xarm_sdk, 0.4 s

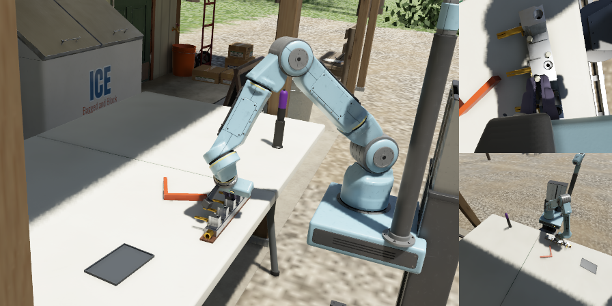R 433 203 45, 2 -55 -84, -100 2 -4, 8. Base. Camera -20 1524 720, 31 -88 -36, -93 -36 9
arm.set_servo_cartesian([432.8, 202.8, 44.9, -177.4, -33.2, -92.5])
arm.set_gripper_position(95)
base.move(0.0, 0.0, 0.0)

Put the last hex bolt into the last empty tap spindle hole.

arm.set_servo_cartesian([433.2, 203.6, 42.8, -177.2, -32.7, -92.6])
arm.set_gripper_position(5)
